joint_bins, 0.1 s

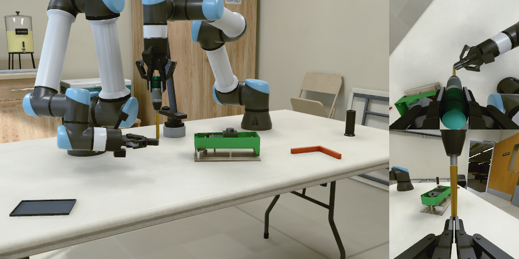R joints -48 12 142 76 33 10, 411 -309 100, 26 96 -12, 97 -26 1, 2. L joints 53 44 38 81 90 8, 416 -286 289, 0 0 -100, -71 -71 0, 33. Camera 1699 -909 452, -84 50 -21, 51 86 0

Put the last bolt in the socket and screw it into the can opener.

128 128 128 129 128 129 0 128 128 128 128 128 128 70
